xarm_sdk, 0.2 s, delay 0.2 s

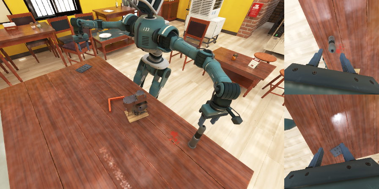R 469 -340 277, 0 0 -100, 100 -9 0, 54. L 342 731 246, 0 -1 -100, 87 -50 1, 56. Base. Camera 802 780 766, -48 -53 -70, -75 66 1
right.set_servo_cartesian([469.4, -339.7, 276.5, 179.8, -0.1, 84.9])
right.set_gripper_position(419)
left.set_servo_cartesian([341.8, 730.6, 246.0, 179.6, 0.3, 60.3])
left.set_gripper_position(435)
base.move(0.0, 0.0, 0.0)

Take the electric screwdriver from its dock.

right.set_servo_cartesian([469.7, -339.7, 276.3, 179.8, -0.2, 84.9])
left.set_servo_cartesian([343.0, 730.7, 241.0, 179.7, 0.2, 60.3])
base.move(0.0, -0.2, 0.0)
